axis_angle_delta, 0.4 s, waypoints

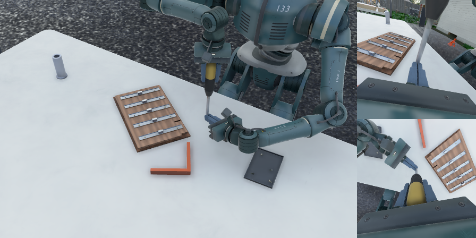R 419 -47 1001, -1 0 -100, 50 -87 0, 33. L 424 -36 830, -40 -88 -27, -91 42 0, 1. Base. Camera 1266 364 1692, -62 -39 -68, -54 84 1

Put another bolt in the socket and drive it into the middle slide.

right position: -0.1 0.0 0.2; rotation: -0.36 -0.24 -0.90 0.3; gripper: 0.0
left position: 0.0 0.1 -0.1; rotation: 0.97 -0.18 -0.17 0.1; gripper: 0.0
base: 0.0 0.0 0.0
